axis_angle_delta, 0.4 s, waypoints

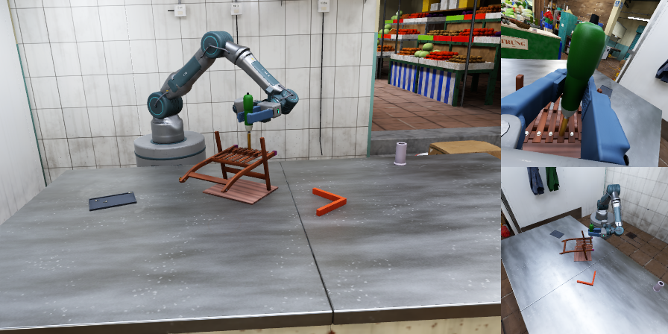R 537 349 247, 69 -72 -8, -72 -70 0, 25. Base. Camera 1924 324 534, -95 3 -32, 5 100 -3

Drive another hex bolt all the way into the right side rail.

position: 3.7 -3.8 -1.7; rotation: 0.72 0.69 0.00 26.7; gripper: 0.0
